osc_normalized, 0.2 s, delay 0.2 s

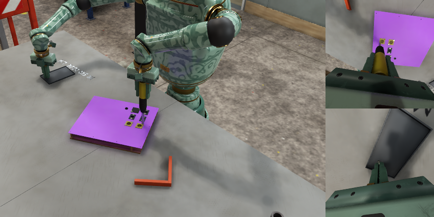R 512 -477 15, 0 0 -100, -59 81 0, 2. L 420 141 191, 0 0 -100, 40 -91 0, 30. Base. Camera 1139 922 972, -57 -53 -63, -71 71 4

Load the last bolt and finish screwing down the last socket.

[0.000, 0.000, 0.000, 0.000, 0.000, 0.000, 1.00, 0.000, 0.000, -0.004, 0.000, 0.000, 0.000, 0.64, 0.000, 0.000, 0.000]
